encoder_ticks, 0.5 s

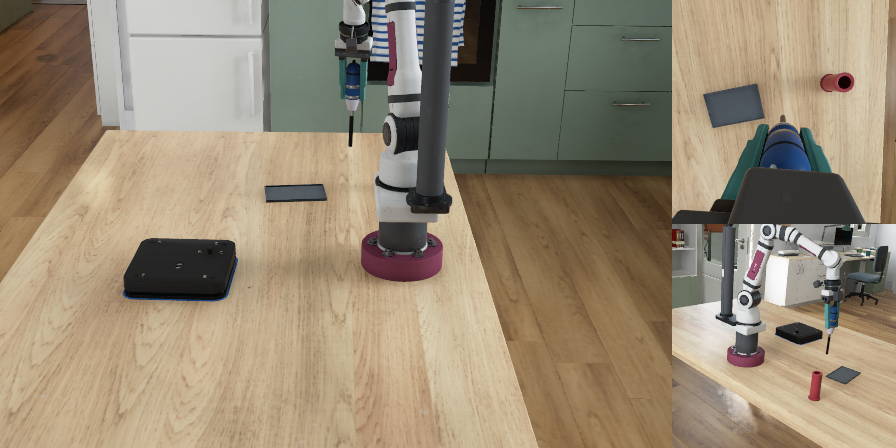R joints 73 10 103 -23 71 8, 102 -370 259, 0 -13 -99, -99 17 -2, 33. Camera 144 1802 893, 0 -91 -41, -100 0 1
2881,2163,3215,1790,2852,2143,33

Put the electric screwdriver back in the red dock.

3056,2220,3114,1779,2900,2021,0
